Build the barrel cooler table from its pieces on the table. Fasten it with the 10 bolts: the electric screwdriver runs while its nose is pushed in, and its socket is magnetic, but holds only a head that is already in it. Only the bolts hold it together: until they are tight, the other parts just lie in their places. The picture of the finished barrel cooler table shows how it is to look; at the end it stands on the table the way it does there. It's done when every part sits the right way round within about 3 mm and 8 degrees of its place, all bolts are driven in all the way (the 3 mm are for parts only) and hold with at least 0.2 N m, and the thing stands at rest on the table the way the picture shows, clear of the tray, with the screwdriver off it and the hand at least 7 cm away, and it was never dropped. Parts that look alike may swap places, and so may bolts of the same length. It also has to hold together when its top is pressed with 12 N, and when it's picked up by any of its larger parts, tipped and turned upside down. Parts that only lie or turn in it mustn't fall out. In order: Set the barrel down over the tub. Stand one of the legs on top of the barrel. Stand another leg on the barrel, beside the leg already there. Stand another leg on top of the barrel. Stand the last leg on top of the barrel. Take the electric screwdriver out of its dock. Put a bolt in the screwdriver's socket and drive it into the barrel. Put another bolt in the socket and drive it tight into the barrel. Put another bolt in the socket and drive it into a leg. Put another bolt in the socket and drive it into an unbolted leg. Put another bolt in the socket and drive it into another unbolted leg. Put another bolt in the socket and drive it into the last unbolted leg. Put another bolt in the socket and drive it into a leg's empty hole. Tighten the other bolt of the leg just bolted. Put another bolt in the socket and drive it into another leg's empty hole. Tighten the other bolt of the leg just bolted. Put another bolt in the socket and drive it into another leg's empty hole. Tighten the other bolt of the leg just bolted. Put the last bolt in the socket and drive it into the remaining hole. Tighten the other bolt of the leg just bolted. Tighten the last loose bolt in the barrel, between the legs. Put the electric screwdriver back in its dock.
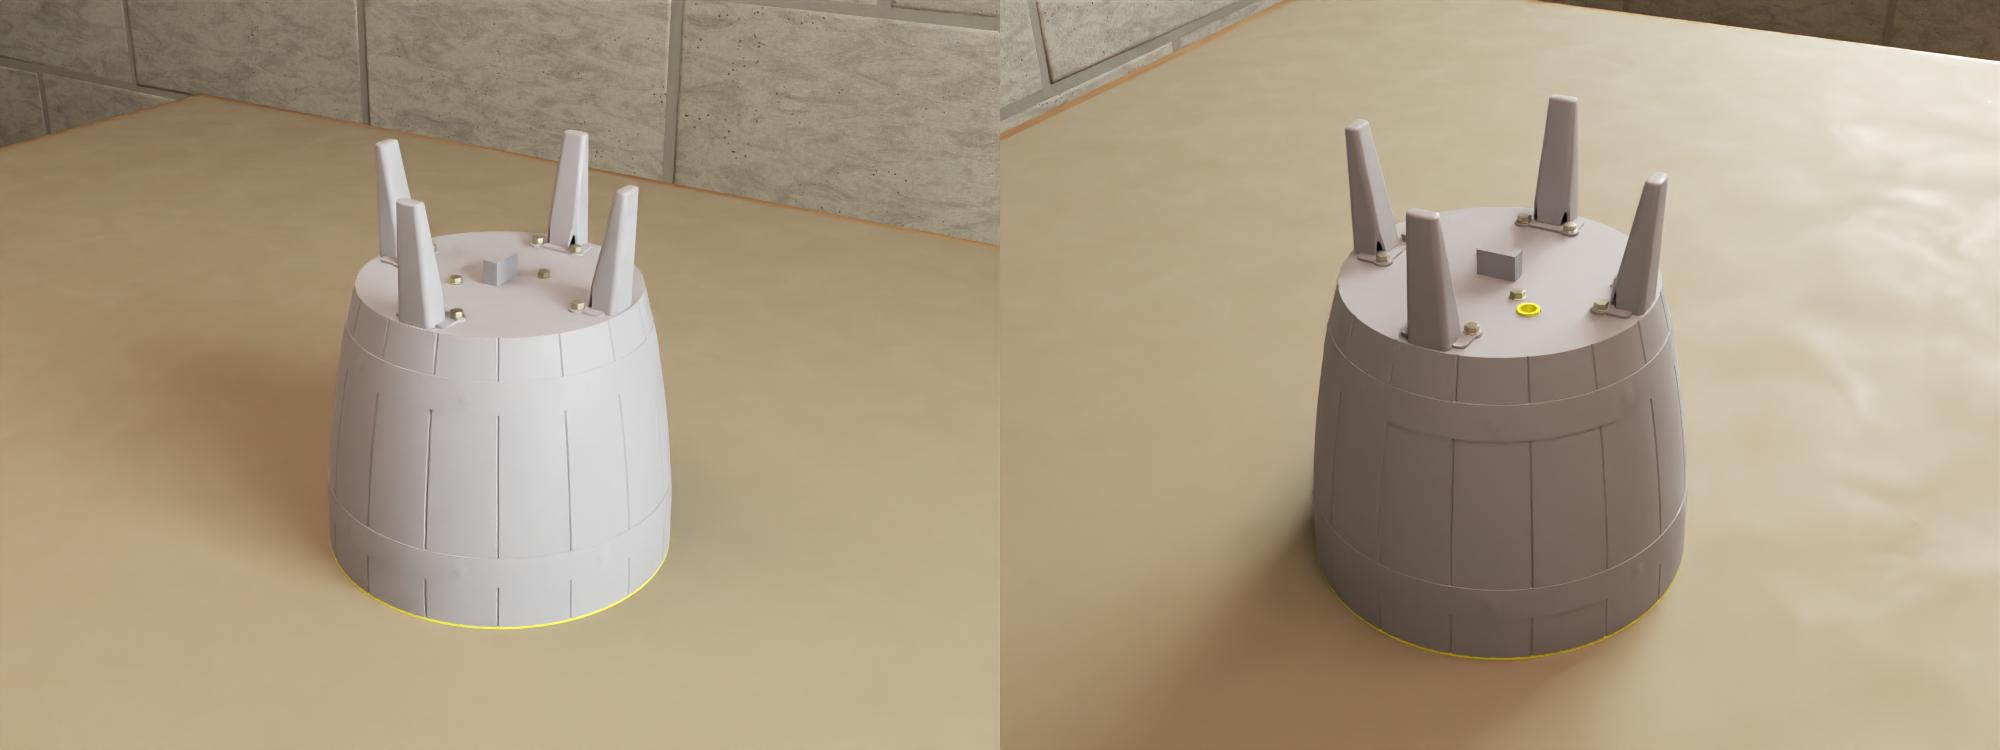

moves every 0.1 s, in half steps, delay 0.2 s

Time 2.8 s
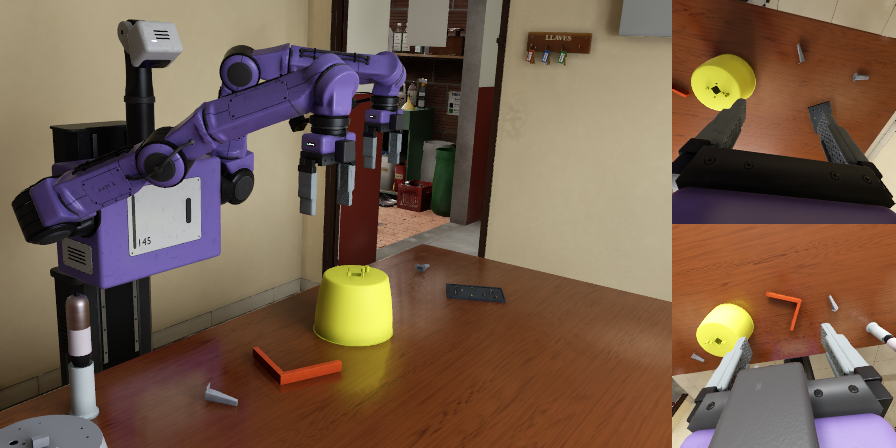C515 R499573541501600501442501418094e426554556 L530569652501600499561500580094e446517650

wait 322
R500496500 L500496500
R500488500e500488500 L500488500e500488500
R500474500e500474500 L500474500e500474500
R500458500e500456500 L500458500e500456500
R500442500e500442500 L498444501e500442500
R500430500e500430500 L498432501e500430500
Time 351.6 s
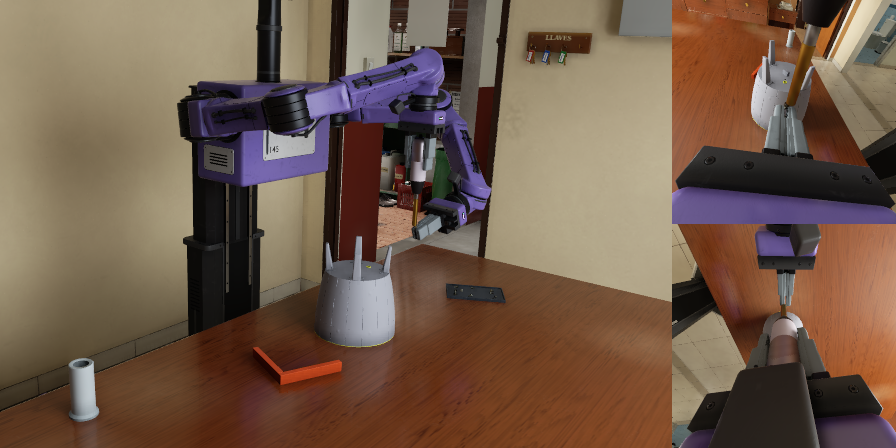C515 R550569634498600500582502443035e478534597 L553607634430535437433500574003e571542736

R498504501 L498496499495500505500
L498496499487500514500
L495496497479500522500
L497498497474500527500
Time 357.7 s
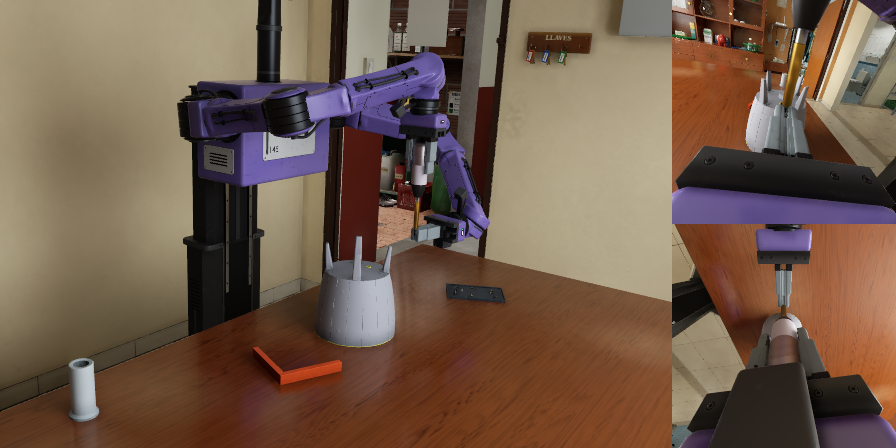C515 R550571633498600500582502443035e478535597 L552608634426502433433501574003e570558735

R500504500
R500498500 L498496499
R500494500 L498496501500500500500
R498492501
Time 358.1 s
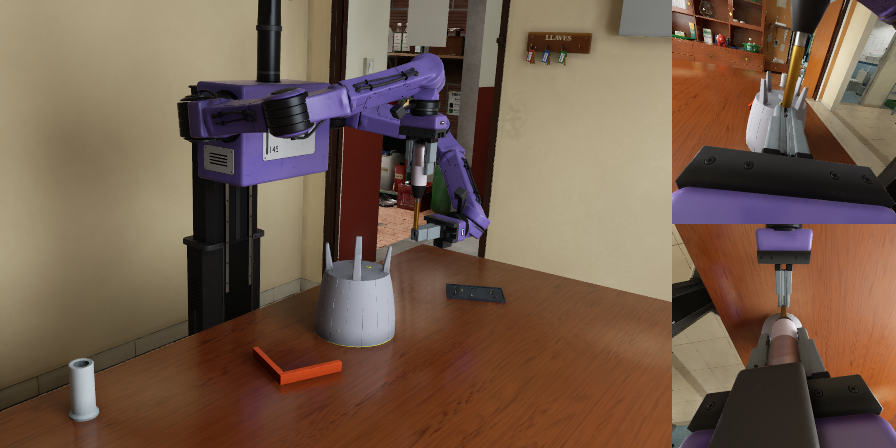C515 R550572633499600500582501443035e478535597 L552608633426501433433501574003e570558735

R499494502 L498496501
hold
hold
R500498500
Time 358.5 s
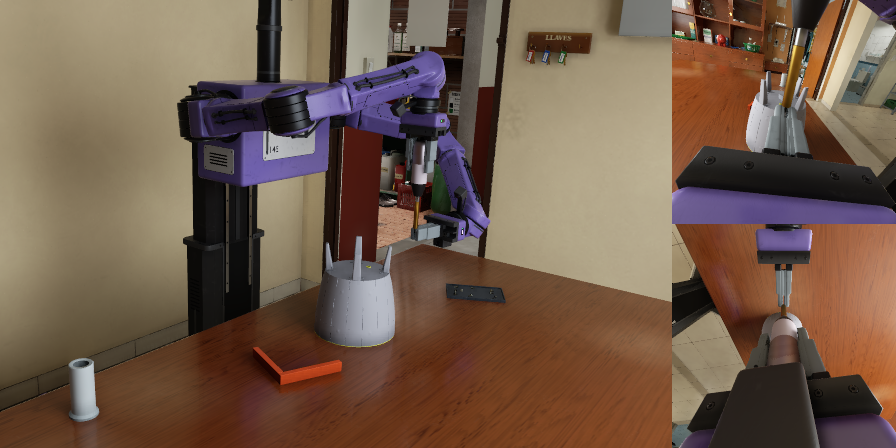C515 R550571633498600500582502443036e478535597 L552607633426501433433501574002e570558735

hold
hold
hold
hold
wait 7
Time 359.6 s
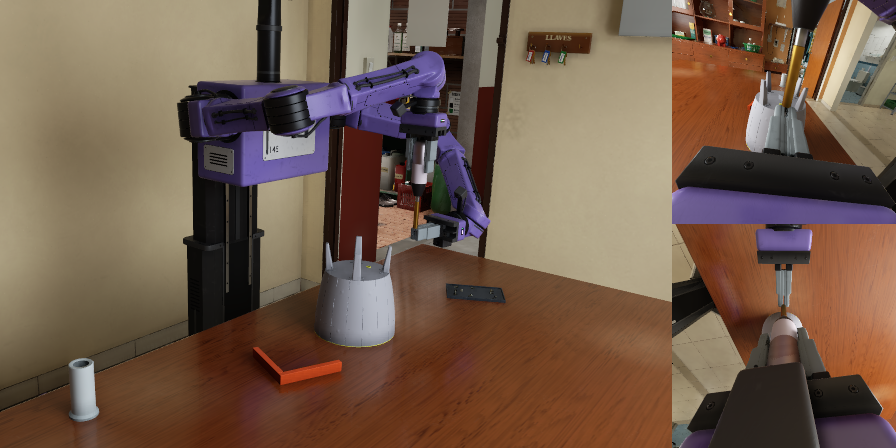C515 R550570633498600500582502443036e478534597 L552607633426501433433501574002e570558735

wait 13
L500500500500500500514
L500500500500500500510
hold
hold
R498486501 L498504501
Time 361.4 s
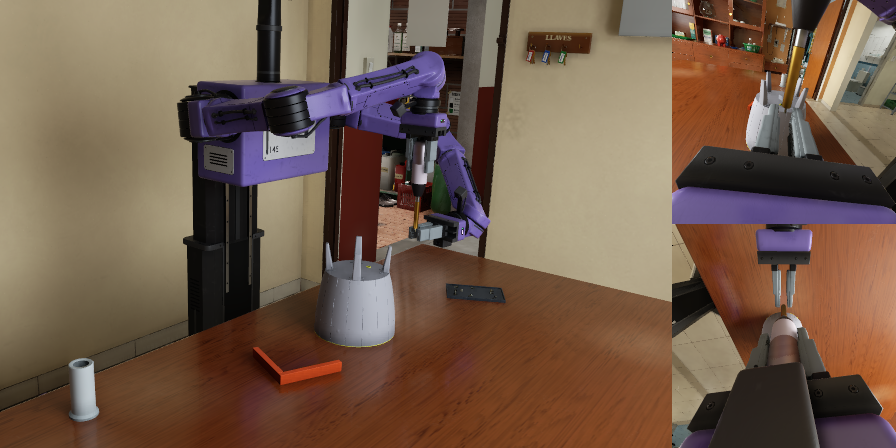C515 R550571633498600500582502443036e478535597 L552607633426501433433501574013e570558735

R498468501 L498508501
R487458491 L495512497502500499500
R471460475 L490512494503500497500
R448474452 L482508486510500489500
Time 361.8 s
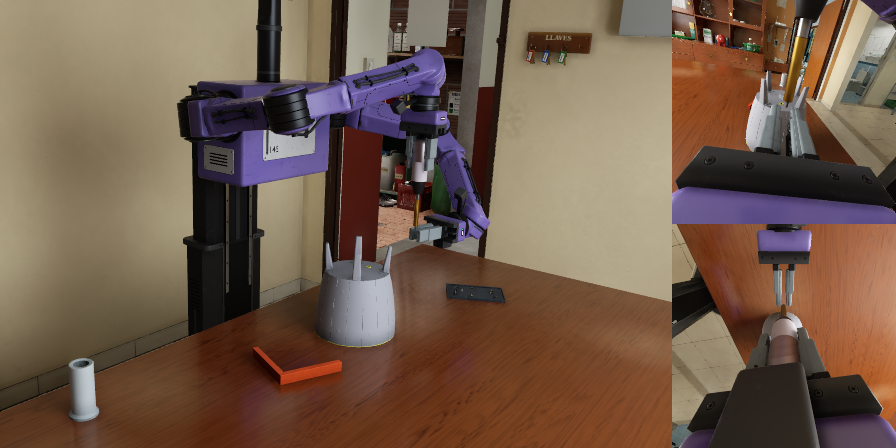C515 R550568633498600501582502443036e478534597 L552608633426501433433501574012e570558735

R427490432 L471504477516500481500
R411500420 L462502466523500476500
R403508414 L457500462527500470500
R404510416 L456500458531500467497
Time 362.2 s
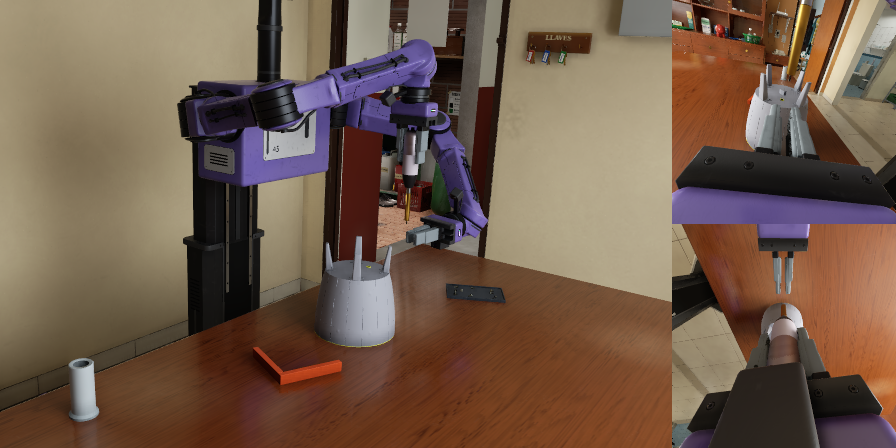C515 R543565626499600500582501443036e472532592 L549609631426509433433500574012e570557734

R409510420 L456500458532500465500
R420516432 L454500458532500465497
R439528448 L454498460530500465500
R460544467 L457500462529500468500
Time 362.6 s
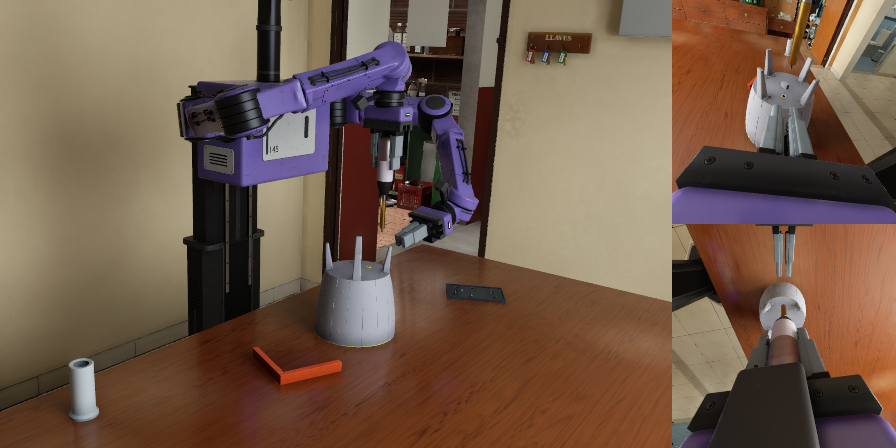C515 R528566612499600501582501443036e456534580 L542609624430533437433500574001e570546728

R479558483 L460502465524500473500
R492562494 L462510466519500478500
R498558499 L462518466
R500544500 L462524466506500492500
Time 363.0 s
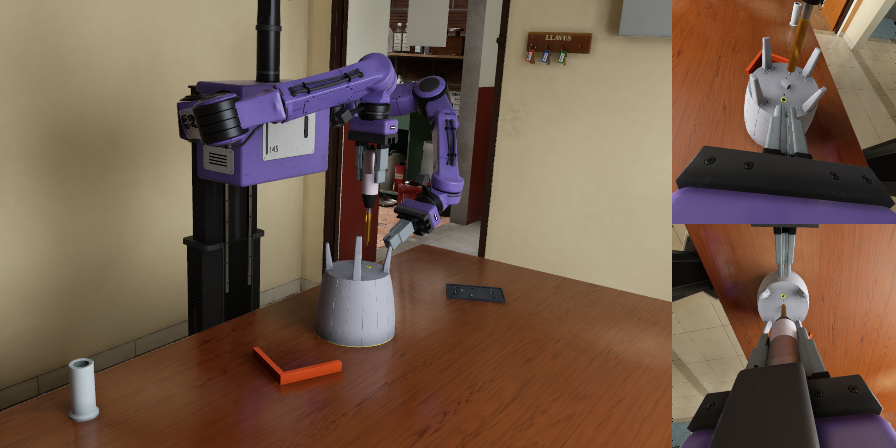C515 R521574607499600501582501443036e447538576 L535609618437553443433500574002e566533719

R500530500 L463526468
R498516501 L470526473
R500508500 L481524482
R500506500 L492518492
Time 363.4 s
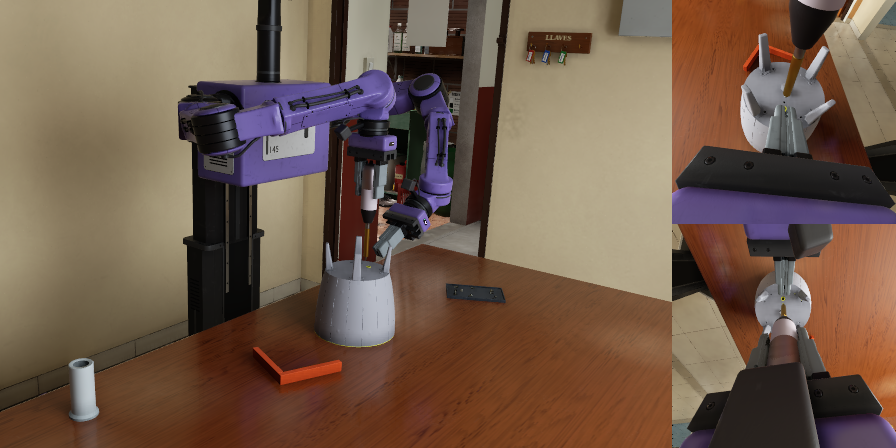C515 R521581607498600501582502443036e446543575 L529613613439558446433500575002e563531710

R500506500
hold
hold
hold
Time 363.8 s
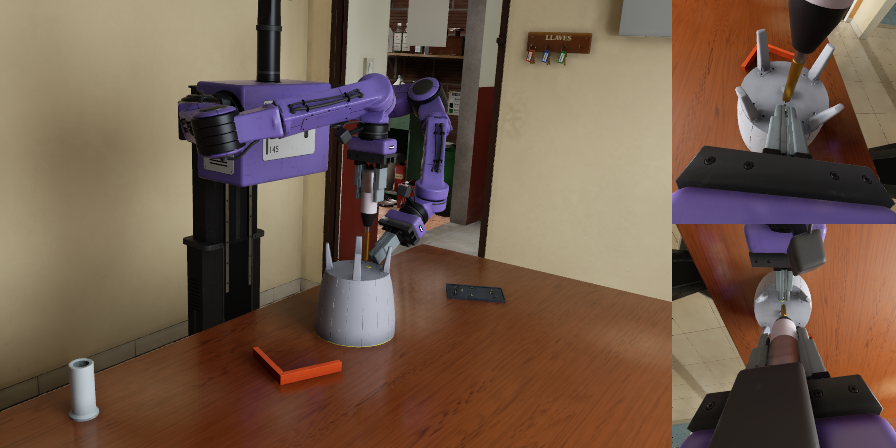C515 R521583606498600501582502443036e446544575 L527616611439558446433500574002e562534708

hold
R501498502
hold
hold
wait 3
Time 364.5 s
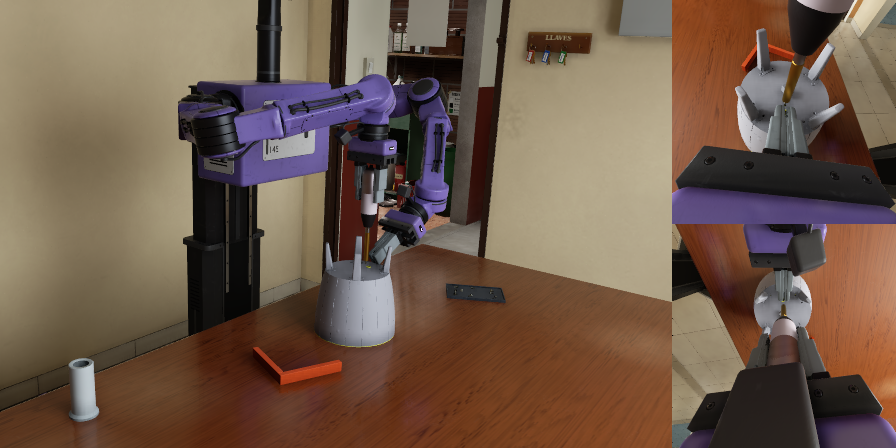C515 R521583607498600501582502443036e446544575 L527616611440558445433500574002e562534708

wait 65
R498498501
R496500501
R494504502
R496504501
R498504501
R498502501
R498502501
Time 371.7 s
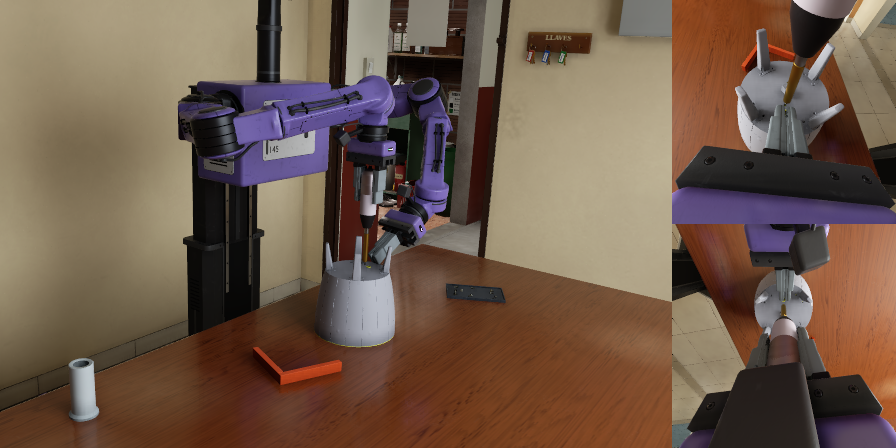C515 R521584607498600501582502443036e445544575 L527616611440558445433500574002e562534708

R498502501
hold
R500500500
hold
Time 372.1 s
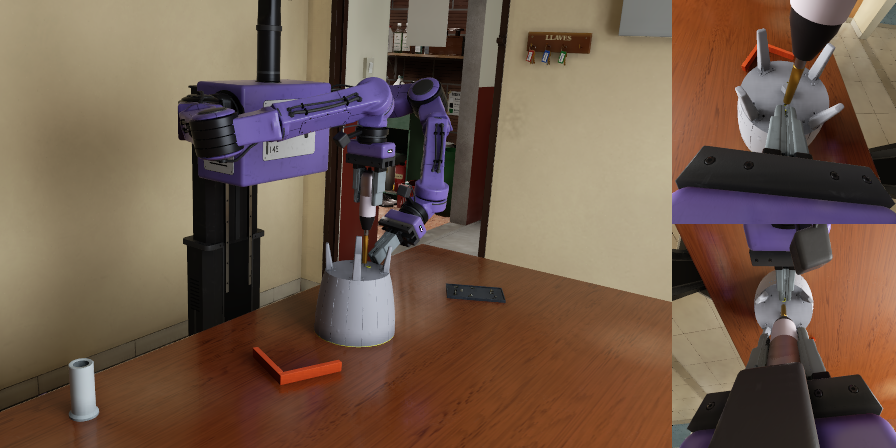C515 R521585607498600501582502443036e445545575 L527616611440558445433500574002e562534708

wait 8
R498498501
R498500501
R498502501
R500502500
R500502500
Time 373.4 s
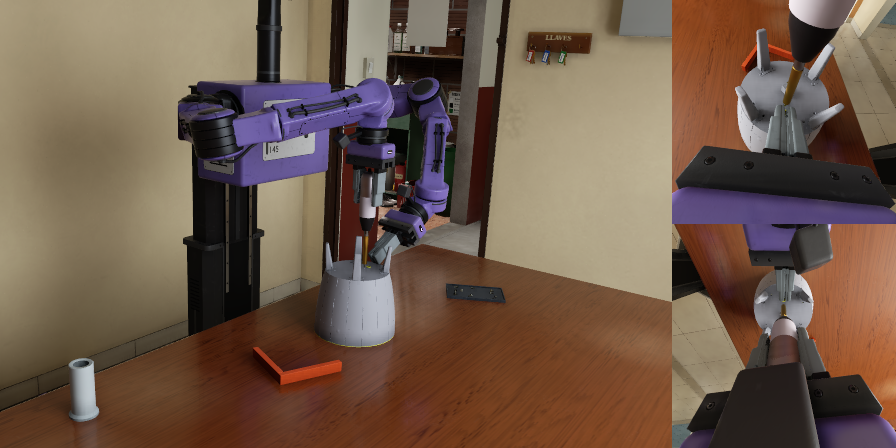C515 R521585606498600501582502443036e445545575 L527616611440558445433500574002e562534708

R500502500
hold
R501500502
R501500502
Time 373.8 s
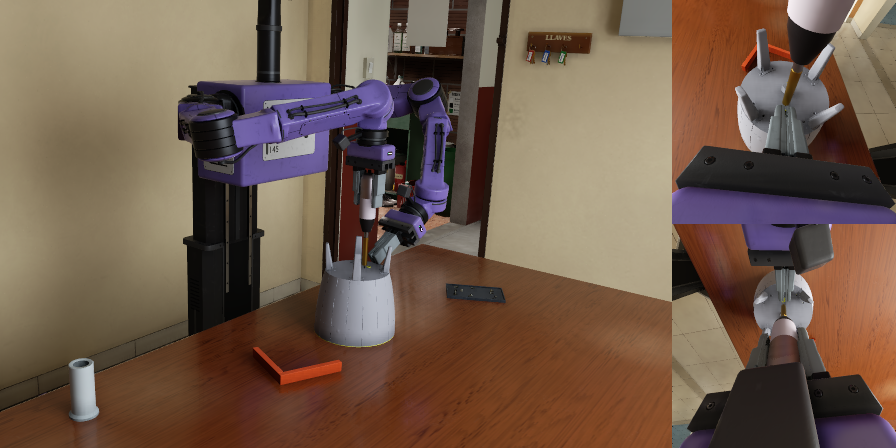C515 R521586606499600501582502443036e445545575 L527616611440558445433500574002e562534708

hold
hold
hold
hold
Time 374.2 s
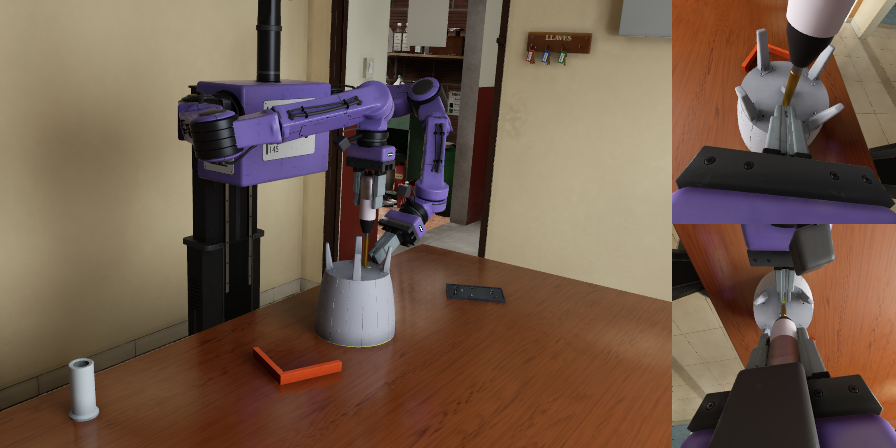C515 R521586606498600501582502443036e445546575 L527616611440558445433500574002e562534708

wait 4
R498498501
R498500501
R498502501
hold
R499502502
hold
hold
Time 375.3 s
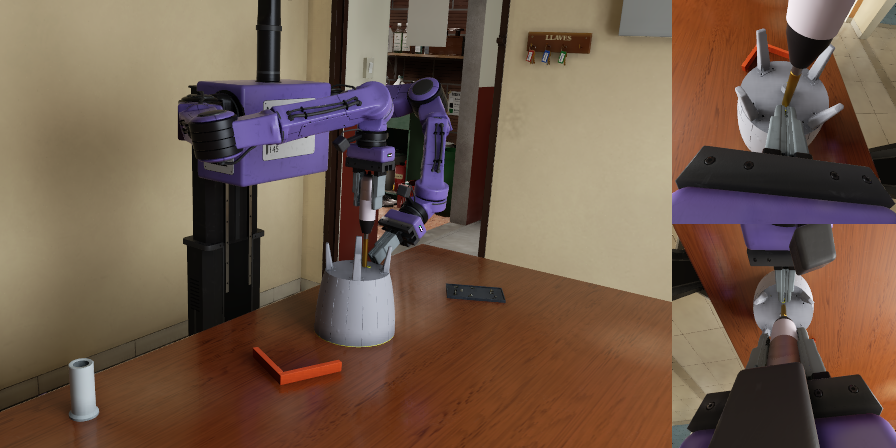C515 R521587607499600500582501443036e445546575 L527616611440558445433500574002e562534708

R500502500
R498502501
hold
R495502503
hold
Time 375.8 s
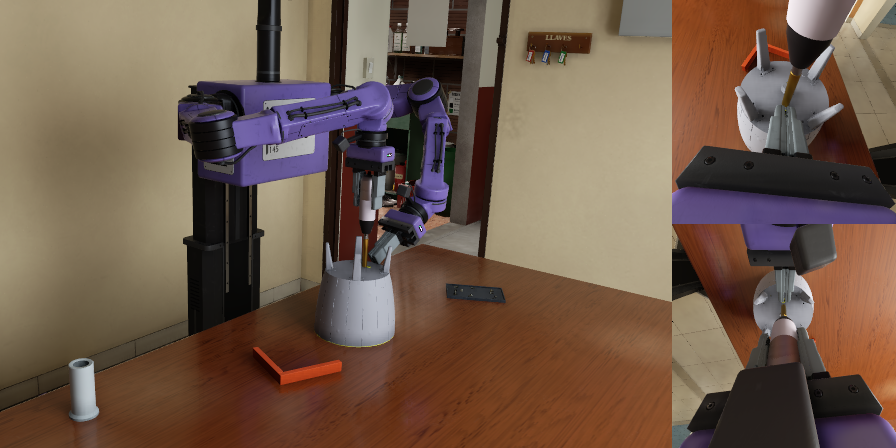C515 R520587607499600500582501443036e445546575 L527616611440558445433500574002e562534708

R495502505
hold
R499502502
R500502500
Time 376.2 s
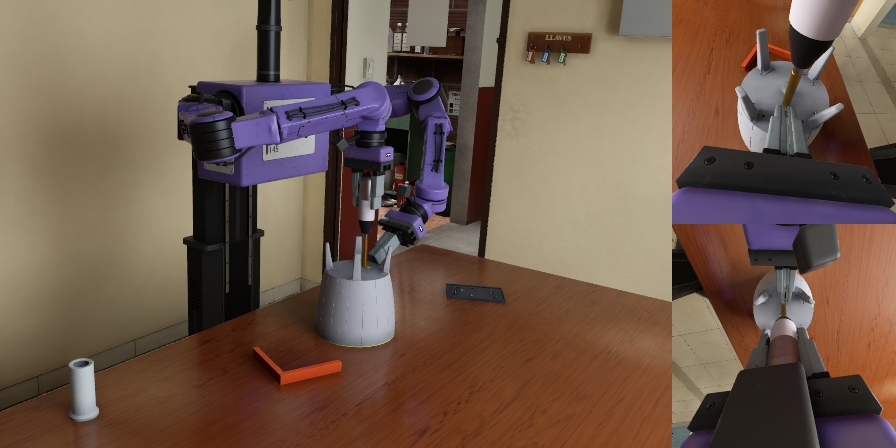C515 R520587607500600500582500443036e444546574 L527616611440558445433500574002e562534708

R503502497
hold
hold
hold
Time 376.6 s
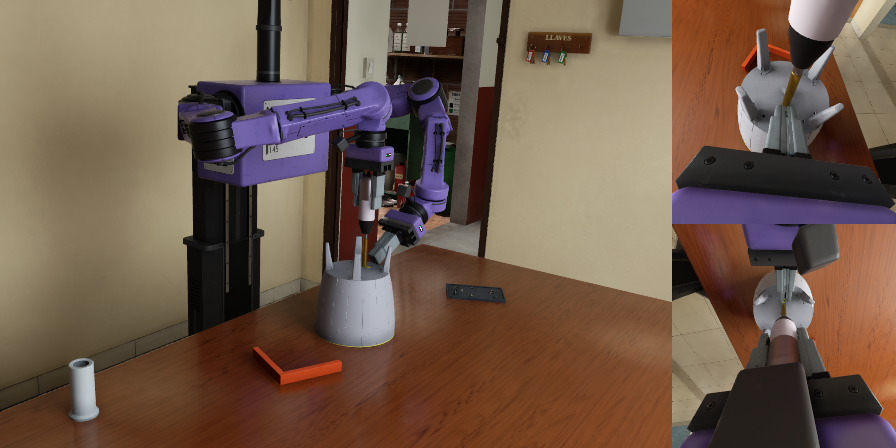C515 R520587607499600500582501443036e444546575 L527616611440558445433500574002e562534708

hold
hold
hold
hold
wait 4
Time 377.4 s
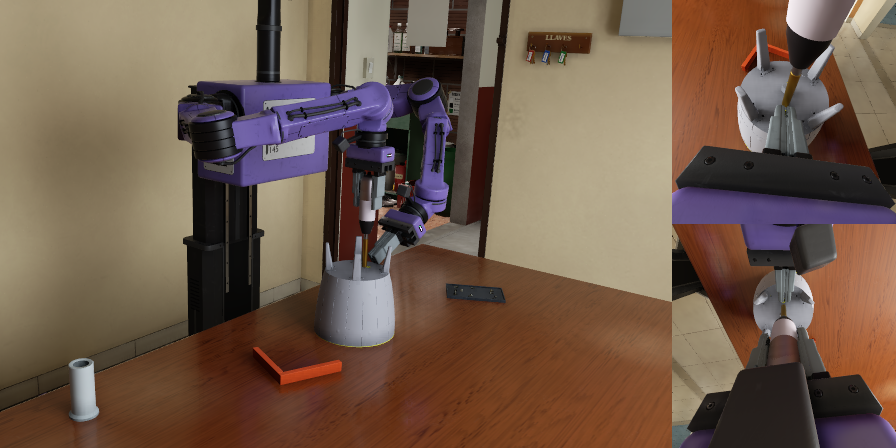C515 R520587607499600500582501443036e445546575 L527616611440558445433500574002e562534708

hold
hold
hold
R500504500
R500506500
R500510500
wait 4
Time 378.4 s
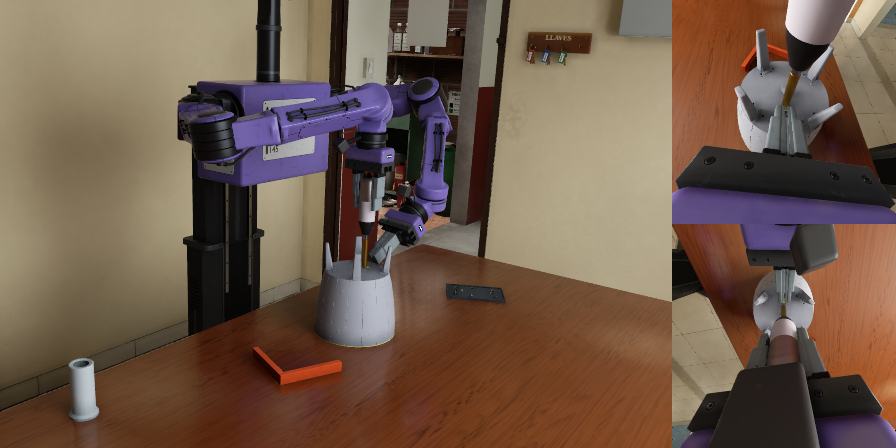C515 R520587607499600500582501443036e445546575 L527615611440558445433500574002e562534708

hold
hold
hold
hold
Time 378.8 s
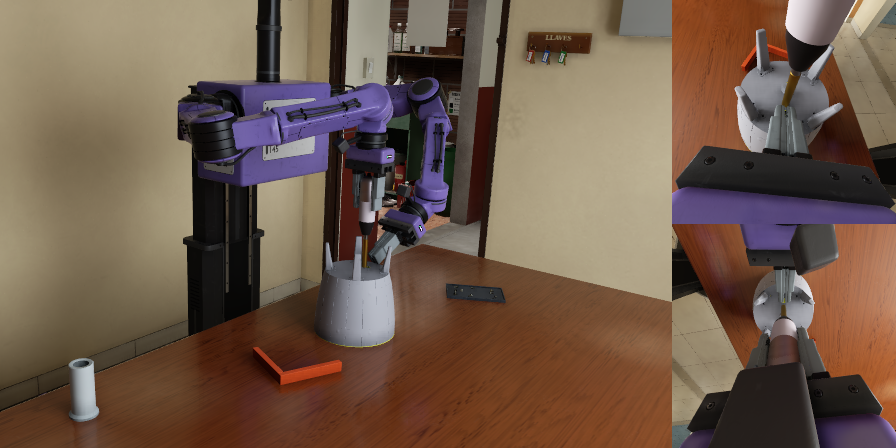C515 R520587607499600500582501443036e445546575 L527616611440558445433500574002e562534708

hold
hold
hold
hold
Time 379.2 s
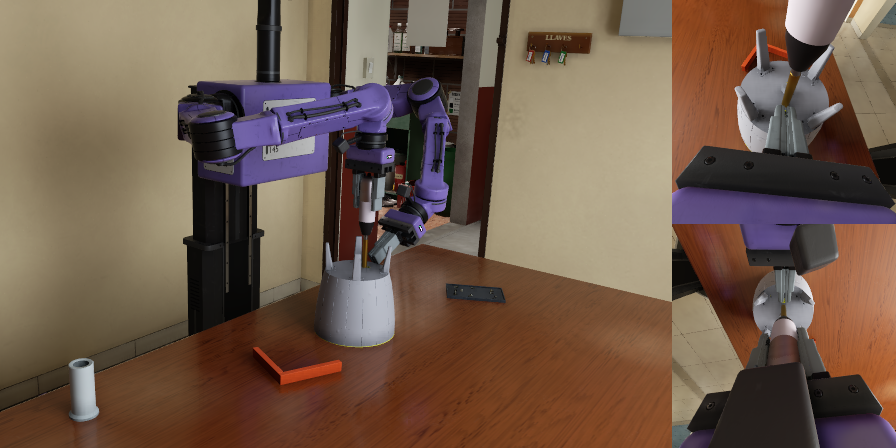C515 R520587607499600500582501443036e445546575 L527616611440558445433500574002e562534708

hold
R500500500
R500498500
hold
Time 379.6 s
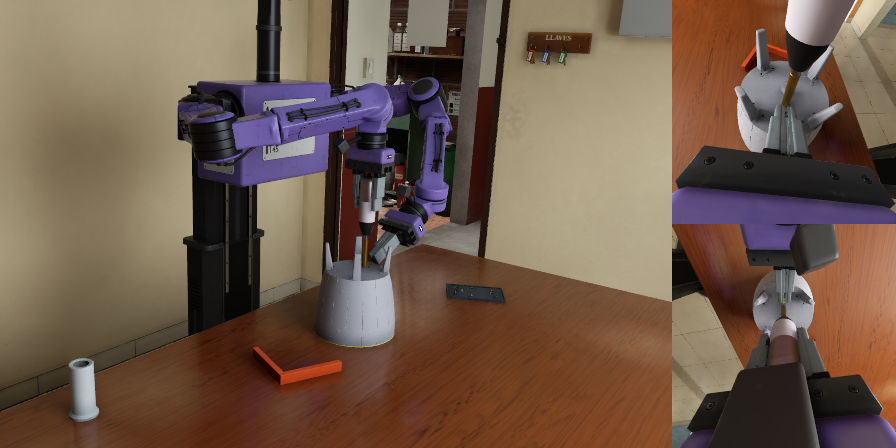C515 R520588607499600500582501443036e445546575 L527615611440558445433500574002e562534708

hold
hold
hold
hold
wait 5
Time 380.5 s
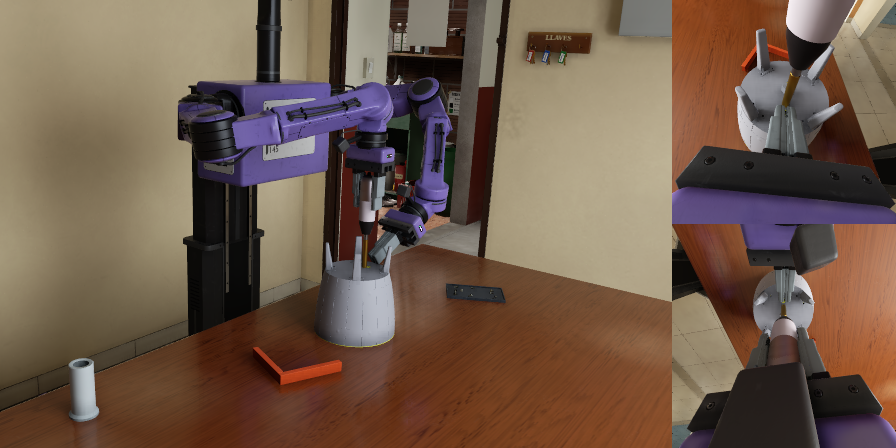C515 R520587607499600500582501443036e445546575 L527616611440558445433500574002e562534708

hold
hold
L498502501
R502500499 L496504501
R502498499 L496508499
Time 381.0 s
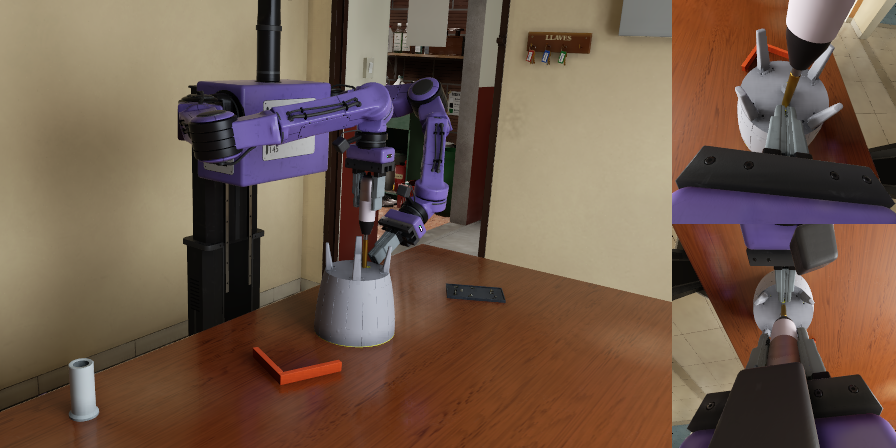C515 R520587607499600500582501443036e445546575 L527616611440558445433500574002e562534708

hold
R500498500 L498508499
hold
R501494502 L498504501
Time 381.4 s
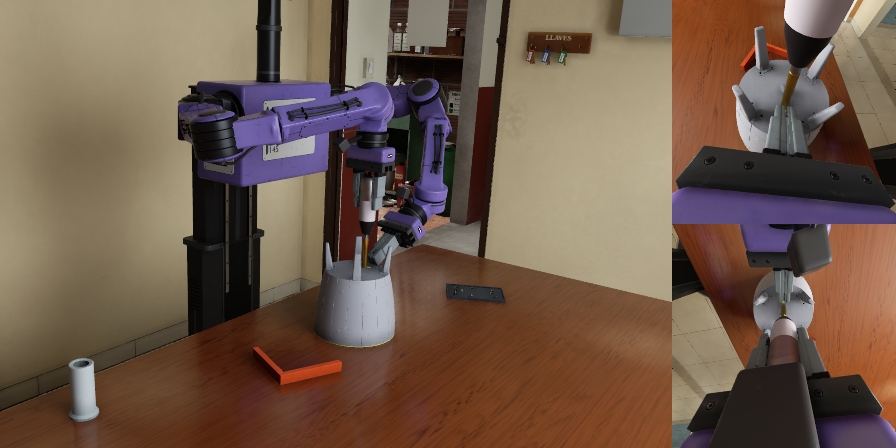C515 R521587606498600501582502443036e445546575 L527616611440558445433500574002e562534707

R501492502
R501488502 L500504500
R500484500
R500482500 L501502502
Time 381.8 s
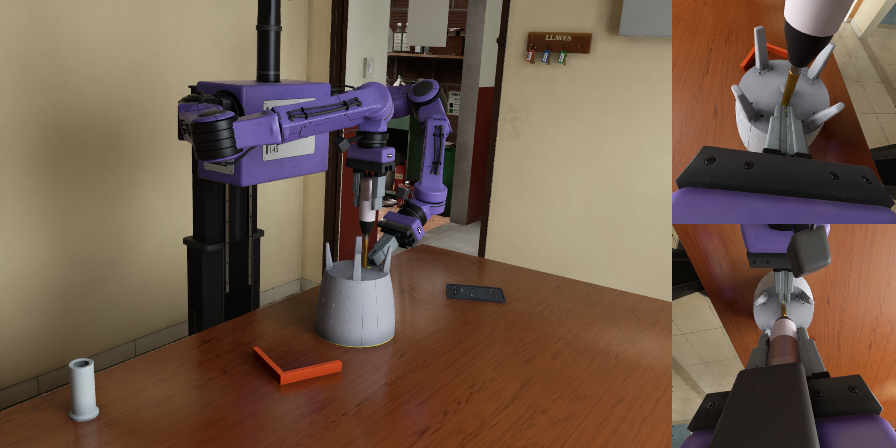C515 R521587607498600500582502443036e445546575 L527617611439558445433500574002e562535707

L499498502
L500496500
R500496500 L500492500
L500492500
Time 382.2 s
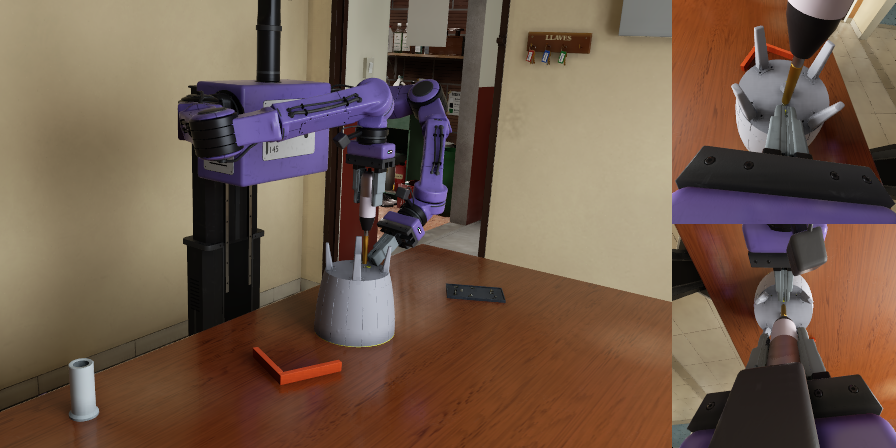C515 R521585607498600501582502443036e445545575 L527617611439558445433500574002e562535708

hold
hold
hold
L500498500
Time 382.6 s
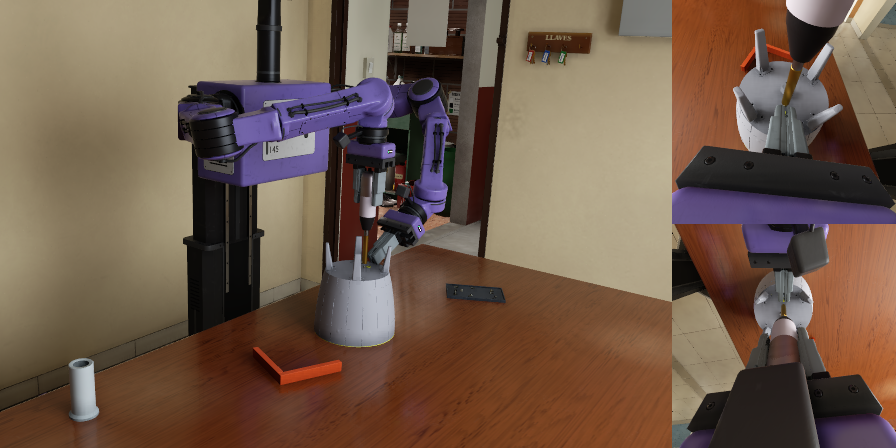C515 R521585607498600501582502443036e445545575 L527616611440558445433500574002e562534707

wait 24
R498490501 L503494503
R498468501 L512474513
R501440502 L528454528
R509412510 L550444551
